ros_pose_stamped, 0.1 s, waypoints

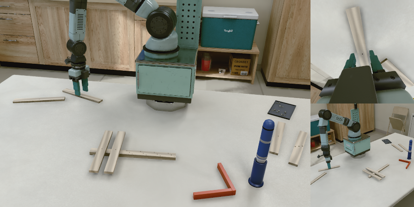R 21 -418 31, 0 0 -100, 93 -35 0, 44. Camera 1276 149 682, -87 -14 -47, -16 99 1
pose: {position: {x: 0.0214, y: -0.4181, z: 0.0313}, orientation: {x: -0.823, y: -0.568, z: 0.001, w: 0.000}}
gripper: {position: 0.0439}

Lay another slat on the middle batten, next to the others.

pose: {position: {x: 0.0214, y: -0.4181, z: 0.0213}, orientation: {x: -0.823, y: -0.568, z: 0.001, w: 0.000}}
